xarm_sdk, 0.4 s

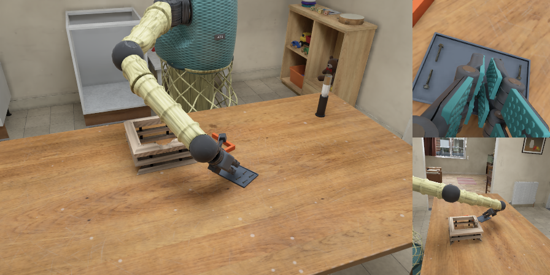R 859 -306 47, -27 65 -71, 92 39 0, 6. Base. Camera 1705 -862 816, -74 39 -54, 46 89 1
arm.set_servo_cartesian([858.5, -306.4, 46.9, -179.8, -45.1, 112.5])
arm.set_gripper_position(47)
base.move(0.0, 0.0, 0.0)

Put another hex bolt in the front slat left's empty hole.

arm.set_servo_cartesian([845.6, -319.2, 115.3, -182.8, -40.8, 115.2])
arm.set_gripper_position(39)
base.move(0.0, 0.1, 0.0)
